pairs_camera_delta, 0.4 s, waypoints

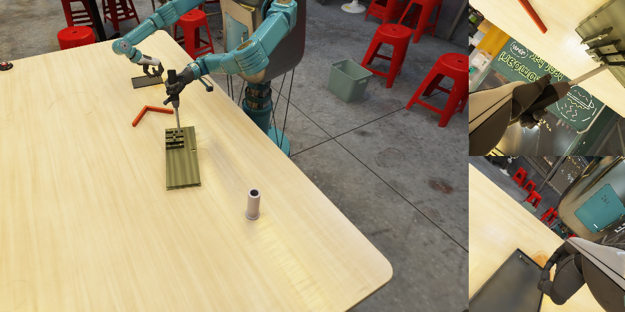R -383 -389 1528, 11 69 72, 95 -28 12, 0, tips 18 39 106, 19 51 108, 6 45 62. L -227 -218 1091, -9 64 -76, 98 -8 -19, 0, tips 67 -95 78, 21 -32 72, 5 -29 60. Base. Camera 833, 1 -71 -71

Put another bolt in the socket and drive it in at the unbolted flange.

R: position x=+6 y=-10 z=-23 rotation rx=-9.9 ry=+0.3 rz=+3.3 thumb thumb_x=+0 thumb_y=+3 thumb_z=-1 index index_x=+1 index_y=-5 index_z=-3 middle middle_x=+0 middle_y=-1 middle_z=+1 | L: position x=-2 y=-23 z=-26 rotation rx=+8.0 ry=-2.2 rz=+0.4 thumb thumb_x=-2 thumb_y=+0 thumb_z=+2 index index_x=+0 index_y=+0 index_z=-7 middle middle_x=+0 middle_y=-6 middle_z=-3 | base forward=+0 left=+0 turn_left=+0.0
